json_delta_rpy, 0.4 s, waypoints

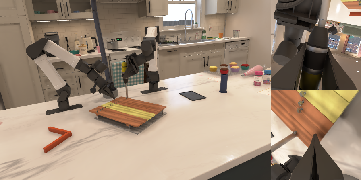R 184 -34 53, 28 59 -76, -32 -69 -65, 0. L 203 38 170, -25 -89 -38, 97 -26 -2, 32. Camera 1169 -317 412, -88 38 -30, 41 91 -7

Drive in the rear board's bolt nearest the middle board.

{"right": {"position": {"x": 0.0, "y": -0.1, "z": -0.1}, "rotation": {"roll": 0.2, "pitch": 0.3, "yaw": -0.1}}, "left": {"position": {"x": 0.1, "y": 0.2, "z": 2.2}, "rotation": {"roll": -0.4, "pitch": -0.3, "yaw": 0.0}, "grip": 0.29}}
